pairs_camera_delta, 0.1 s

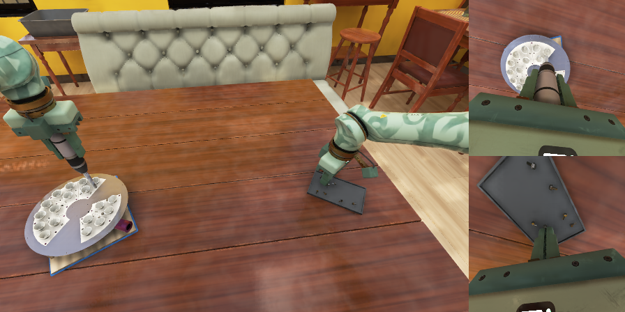R 267 71 668, -3 67 74, -75 47 -46, 2. L -381 -9 530, 0 69 72, 99 -10 10, 32. Base. Head -8 46. Camera 1303, 0 -70 -71

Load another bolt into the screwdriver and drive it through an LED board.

R: position x=+0 y=+0 z=+1 grip=-2 | L: position x=+0 y=+2 z=+3 rotation rx=-0.1 ry=+0.3 rz=-0.2 grip=-10 | base forward=+0 left=+0 turn_left=+0.0
